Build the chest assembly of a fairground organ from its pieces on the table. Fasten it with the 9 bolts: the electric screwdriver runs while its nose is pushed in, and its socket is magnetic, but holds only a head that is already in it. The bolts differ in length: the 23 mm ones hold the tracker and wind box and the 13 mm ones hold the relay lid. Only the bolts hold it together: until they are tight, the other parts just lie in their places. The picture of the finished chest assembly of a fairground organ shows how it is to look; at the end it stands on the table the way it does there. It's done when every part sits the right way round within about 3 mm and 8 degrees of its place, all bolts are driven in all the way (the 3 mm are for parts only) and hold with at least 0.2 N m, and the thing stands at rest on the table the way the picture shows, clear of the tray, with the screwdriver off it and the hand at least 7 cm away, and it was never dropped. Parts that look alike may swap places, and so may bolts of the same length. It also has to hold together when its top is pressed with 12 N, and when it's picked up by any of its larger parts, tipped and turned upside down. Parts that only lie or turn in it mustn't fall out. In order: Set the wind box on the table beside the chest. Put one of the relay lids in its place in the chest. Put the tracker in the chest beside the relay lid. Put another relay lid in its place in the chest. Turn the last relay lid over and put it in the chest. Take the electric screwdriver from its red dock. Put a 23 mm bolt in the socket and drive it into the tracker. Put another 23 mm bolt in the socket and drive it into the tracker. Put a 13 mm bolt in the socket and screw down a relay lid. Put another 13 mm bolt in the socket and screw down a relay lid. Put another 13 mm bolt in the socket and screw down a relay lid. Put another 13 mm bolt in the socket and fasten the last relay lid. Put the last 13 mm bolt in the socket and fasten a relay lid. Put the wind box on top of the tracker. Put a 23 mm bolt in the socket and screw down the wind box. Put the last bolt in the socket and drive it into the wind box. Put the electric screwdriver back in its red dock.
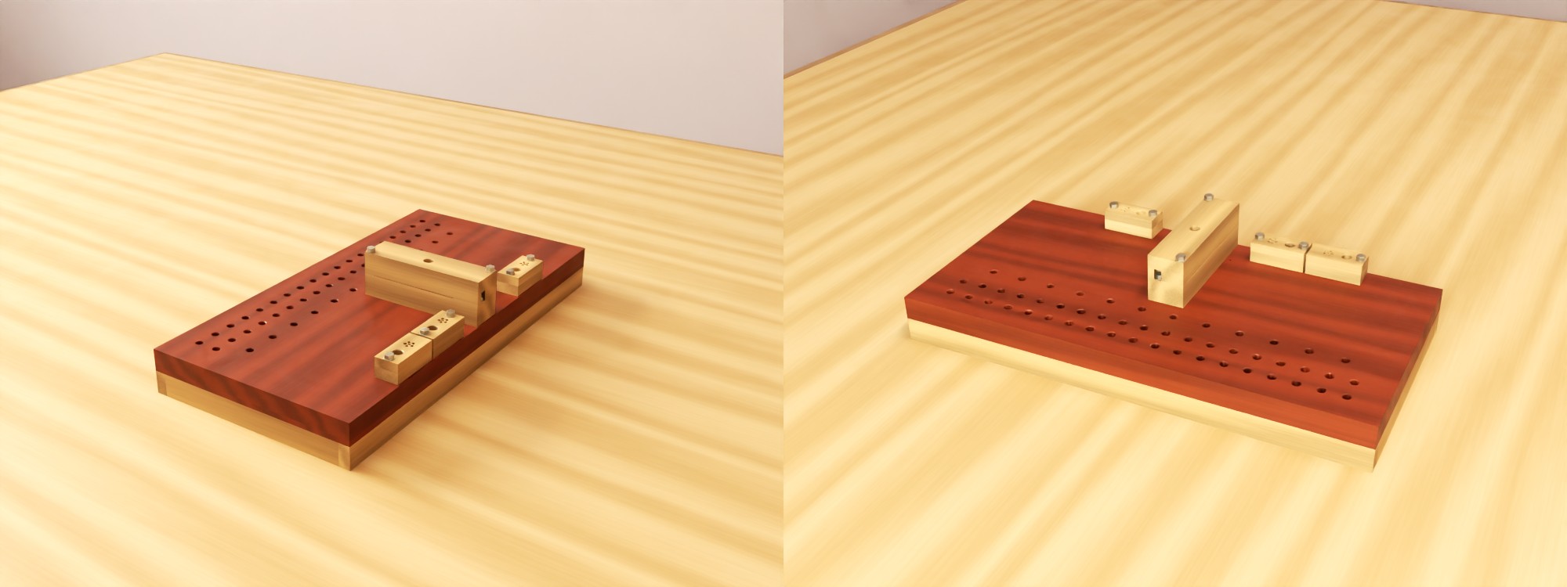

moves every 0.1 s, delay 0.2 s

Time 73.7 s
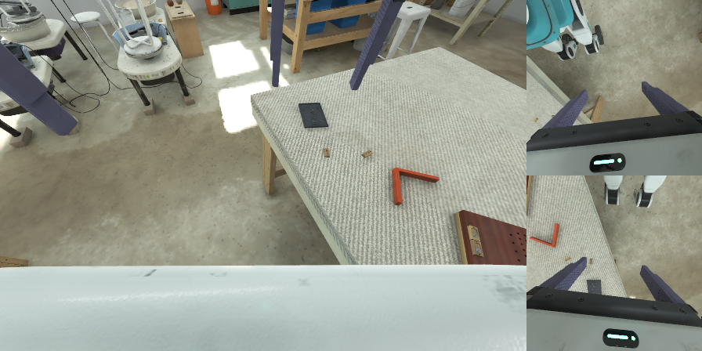C557 R522548328500600502400500506128e584509297 L422541291501600500400501503128e379483233 E500557

R508500497 L505500505500502500500 B514499425
R507500498500502500500 L505500505501502500500 B514499423
R505500499 L504500504501502500500 B515499421
R505500499 L503500502 B515499419
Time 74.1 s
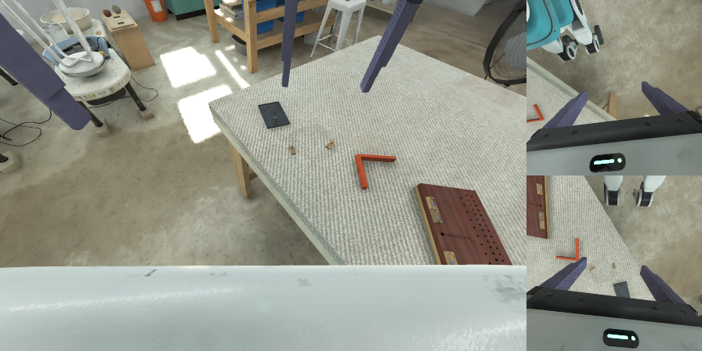C557 R526547328500600502401500511128e588510296 L424541294501600500400501507128e381481236 E500557

R504500499500501500500 L503500502500501500500 B515499418
R503500499 L503500502 B515499418
B515499418
B515499420
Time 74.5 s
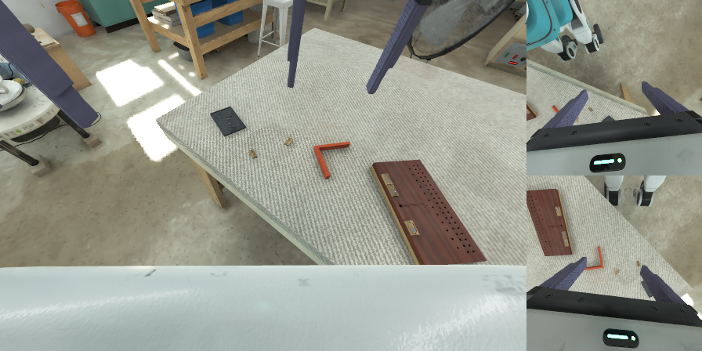C557 R528547327500600502401500513128e590510295 L426541296501600500400501510128e382480237 E500557

R499500500 L499500499 B515499422
R497500501 L498500498500499500500 B514499425
R496500501500499500500 L497500497 B513499428
R495500501500498500500 L496500496500499500500 B513499432
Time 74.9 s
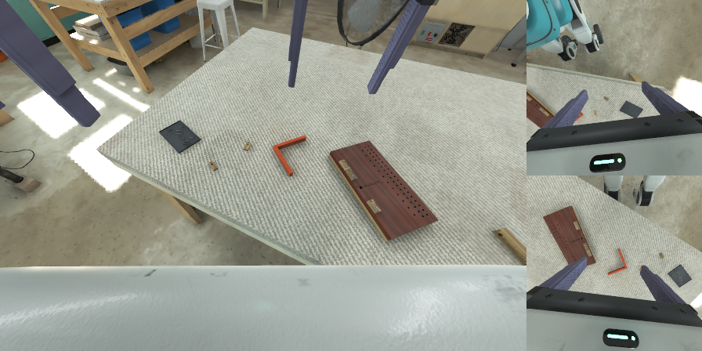C557 R528547327500600502401500513128e590510295 L426541296501600500400501510128e383480237 E500557

R494500501500498500500 L495500495500498500500 B512499437
R493500502500498499500 L494500495500498500500 B511499442
R491500501500498499500 L494500494501498500500 B509500448
R490499501500498500500 L494500494501497500500 B508500454
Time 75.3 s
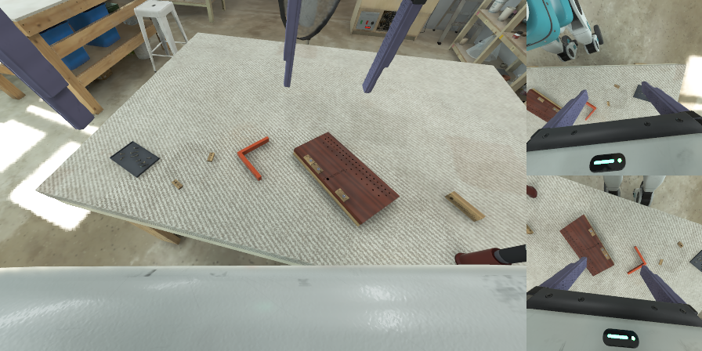C557 R526547328500600502401499511128e588510296 L425541294501600500400501508128e381481236 E500557

R489500502500497500500 L492500493500497500500 B507500460
R489500503500497500500 L492500492500497500500 B506500467
R488500503500497500500 L492500492500497500500 B505500475
R487500502500497500500 L492500491500497500500 B504500483
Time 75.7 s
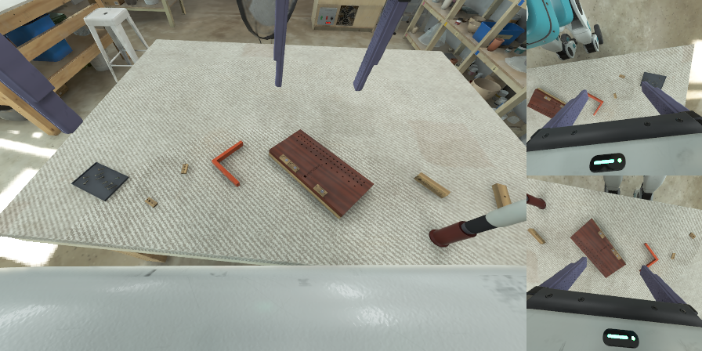C557 R522547328500600502400500507128e584509298 L422541292501600500400501504128e379483233 E500557

R487500502500497500500 L491500490500497500500 B502500490
R486500502500497500500 L491500490500497500500
R488499501501497500500 L492500491500497500500
R491500501501497500500 L494500494
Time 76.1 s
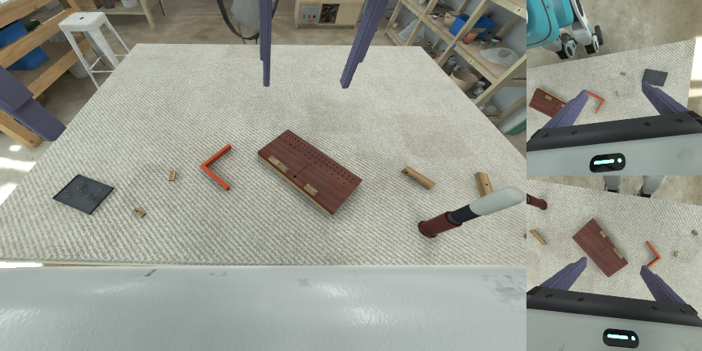C557 R516548329500600501400500502128e579509299 L418541288501600501400501499128e376487229 E500557

R496500501 L497500497499499500500
R498500500
R499500500 L500500499
hold
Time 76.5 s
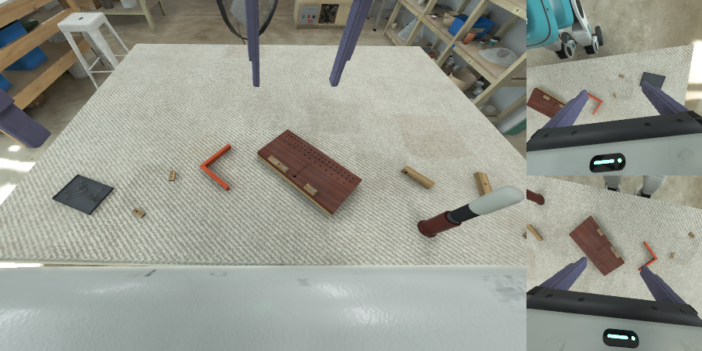C557 R513547330500600502400500498128e575509300 L416541285501600500400501496128e374489227 E500557

hold
hold
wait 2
B505500499
R502500500 L501500501 B517500495
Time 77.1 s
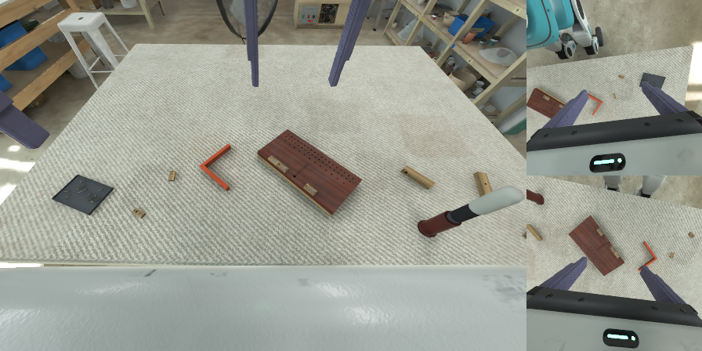C557 R512547330500600502400500499128e575509300 L416541285501600500400501496128e374489227 E500557

R504501501500501500500 L502501504500501500500 B528500492
R505502503 L503501507 B530500491
B521500494
R499498498 L500499497
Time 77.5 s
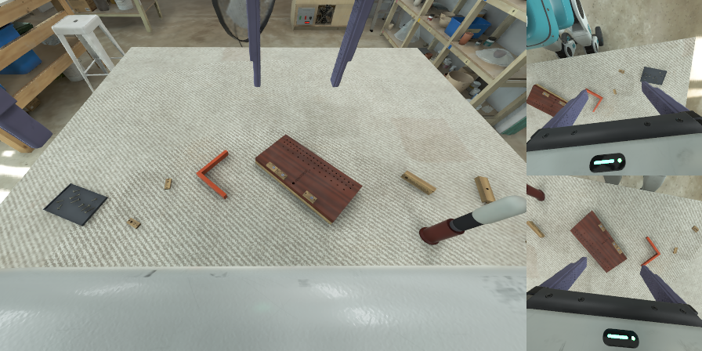C557 R513548330500600502400500499128e576509298 L416541285501600500400501497128e374489225 E500557

R496498497 L498499494
R495499498500499500500 L497500495500499500500
L498500498
R499501501 L499500500
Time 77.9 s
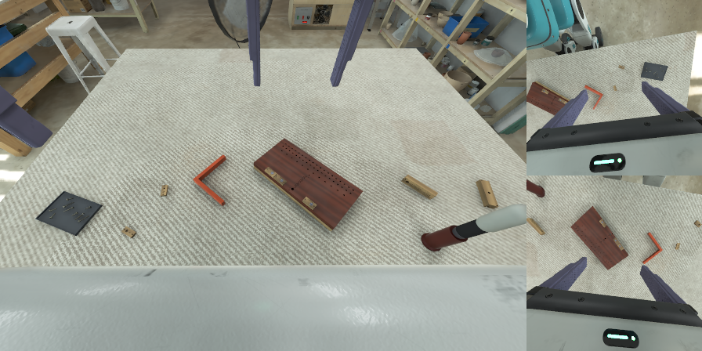C557 R513547330500600502400500499128e576509300 L416541285501600500400501496128e374489228 E500557

hold
L500500500
hold
hold
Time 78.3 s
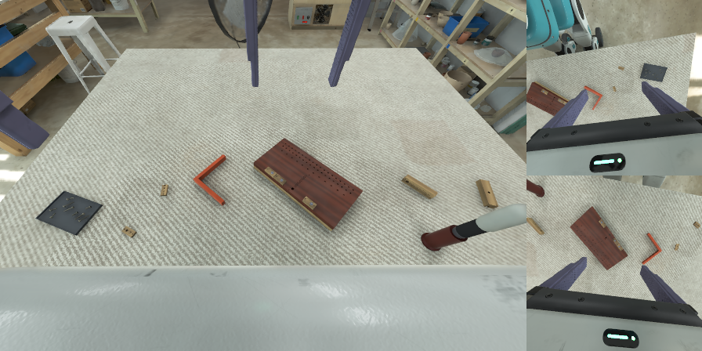C557 R512547330500600502400500499128e575509300 L416541284501600500400501496128e374489227 E500557

hold
E500498
E500486
E501470
E501460
E501468
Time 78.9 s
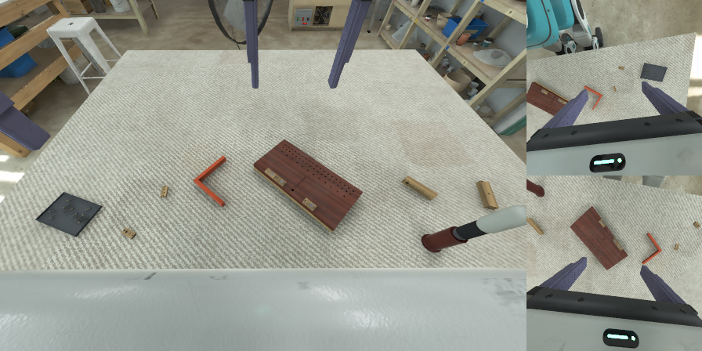C556 R512548330500600502400500499128e575509299 L416541284501600500400501496128e374490227 E500556

hold
hold
hold
hold
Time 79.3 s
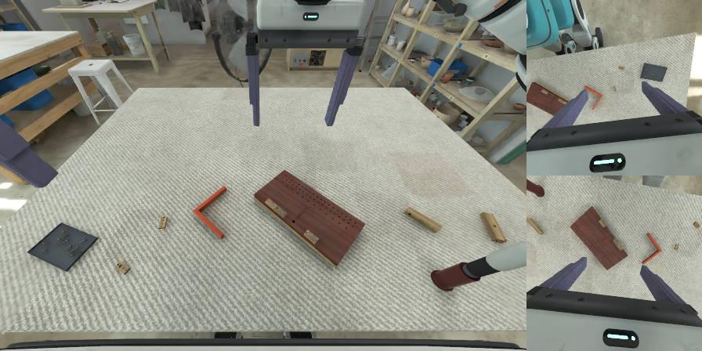C548 R513550328500600502400500499128e575512297 L416544282501600500400501496128e374492225 E500548

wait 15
L498500500500498499500
L497501500501495498500
L495501500501492498500
L494502500501490497500e497506493
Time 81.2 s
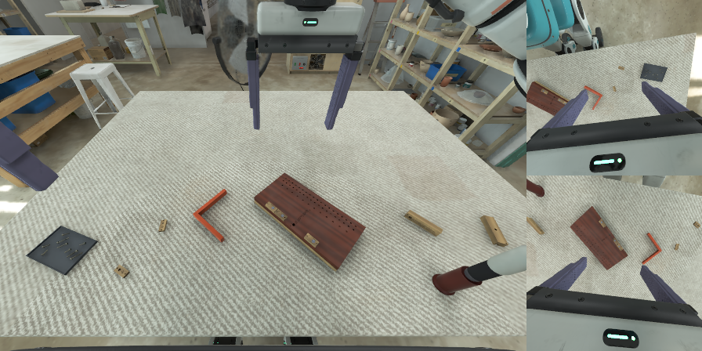C548 R513551327500600502400500499128e575512297 L416544282501600500400501495128e374493225 E500548

L493502501501488496500
L491503501501486495500e494511491
L490504500501484494500
L491505501500483493500e492517491
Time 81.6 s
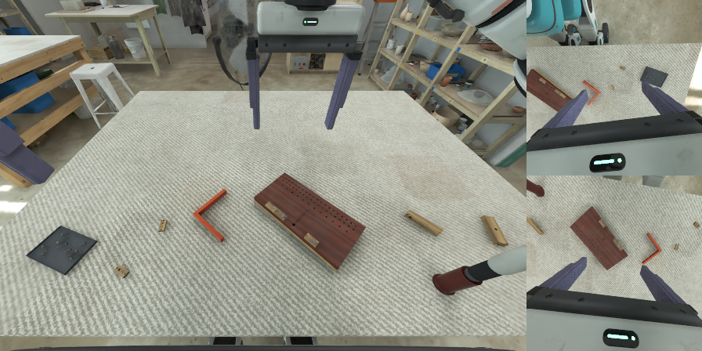C548 R513551327500600502400500499128e575512297 L413545282506600502402506480128e371496222 E500548

L492507502499482492500
L493508502499480491500e492520492
L494509503498479491500
L496510504497479490500
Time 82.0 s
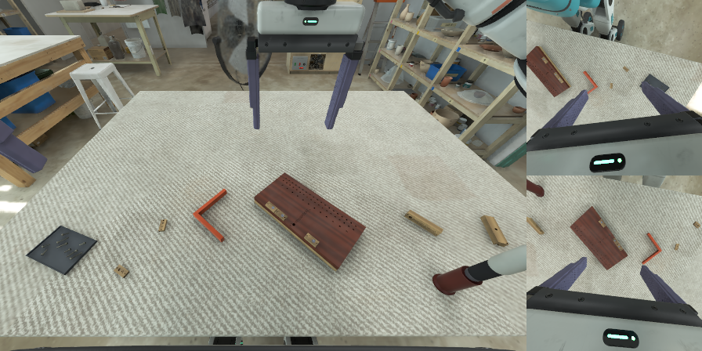C547 R513550327500600502400500499128e575512297 L410547283516599505412517456128e368504218 E500548

L499512506496479489500
L502513507495480489500e492528503
L506514508494481489500e493530509
L510514510492482490500e495528513
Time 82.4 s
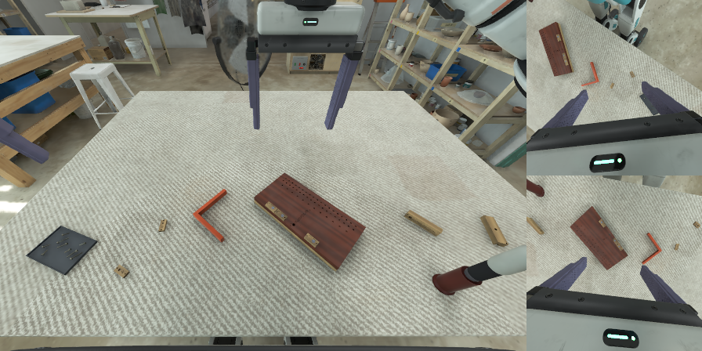C548 R513551327500600502400500499128e575512297 L409552285530595509434527429128e364515216 E500548

L513513512491482490500e496526516
L516512513490483491500
L519511514490485492500e499520523
L522511513489486494500e500516525
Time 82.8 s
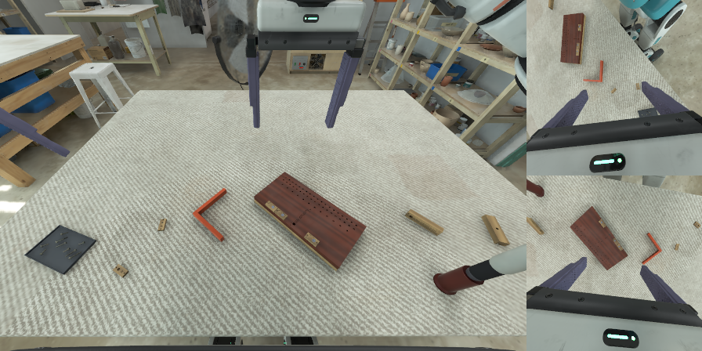C548 R513550327500600502400500499128e575511297 L414556289543590508462526411128e362526221 E500548

L524509514488487496500e502511528
Re499502500 L525507514488488498500e504505529
L525506514489488500500e505501529
L528501514487486502500e507496535
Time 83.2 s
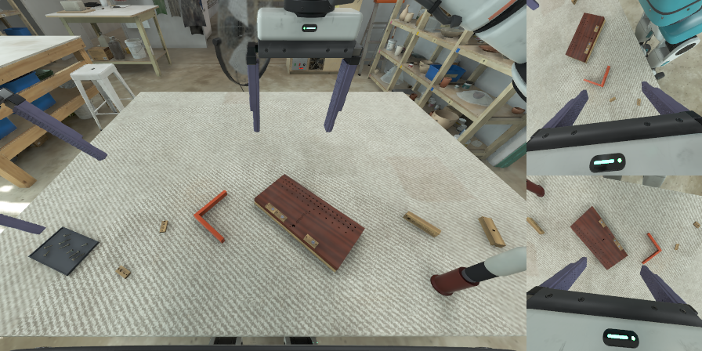C548 R513553327500600502400500499128e576513297 L424564296550587503485512402128e362538233 E500548

Re498500498 L527501513488487505500e509489533
L522504510490488507500e509488527
L518501510491487508500e510484526
Re499500499 L516501509493487509500e510480522
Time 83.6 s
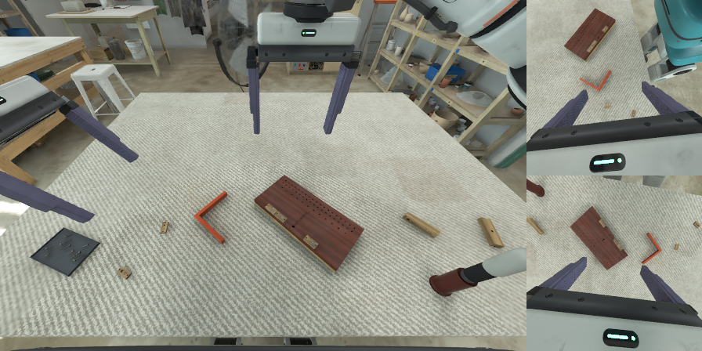C547 R513553327500600502400500499128e575513297 L435566302547588496502495400128e365536247 E500548

L512503508494487510500e511479518
L508500508496487511500e512478517
L505498508497487512500e512476514
L502499507498487512500e511475511
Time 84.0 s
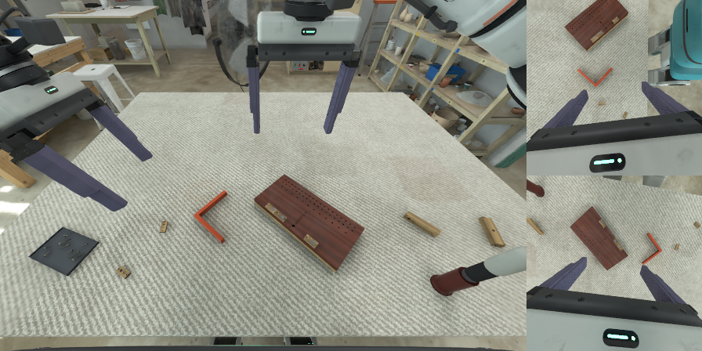C547 R513552327500600502400500499128e575513297 L442565306536593493523484404128e369527258 E500548

L499499507499487511500e511477508
L497498507500488510500e510478506
L496498506501488510500e510480504
L495497506501489509500e509480502
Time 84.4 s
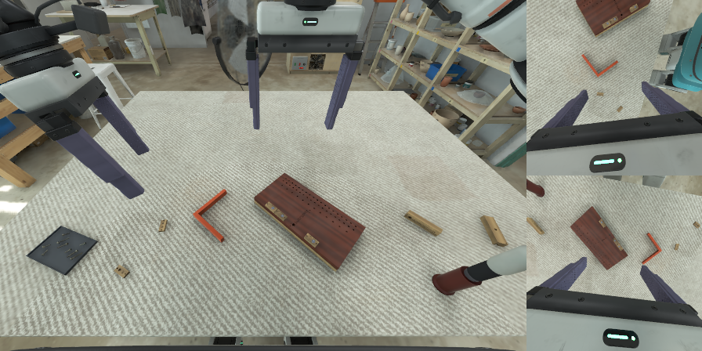C548 R513551327500600502400500499128e575513297 L443565310520598495544487411128e375516263 E500548

L494497505501490508500
L494497505502491506500e507486500
L495497504502493505500
L496497503501495504500e505490500
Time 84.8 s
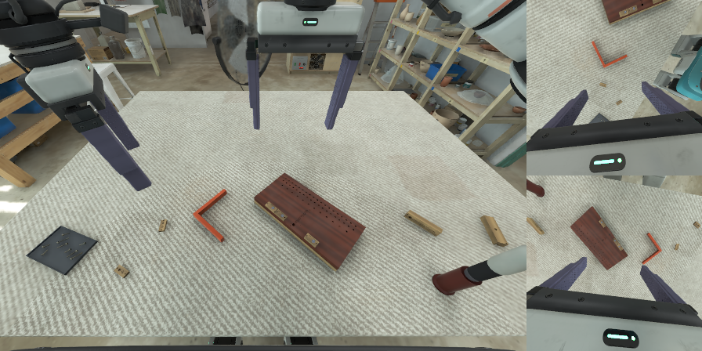C548 R513551327500600502400500499128e575513297 L440564313506600498560495421128e379508264 E500548

L497498502500497503500
L499499501501498502500
hold
L500500500500500500500
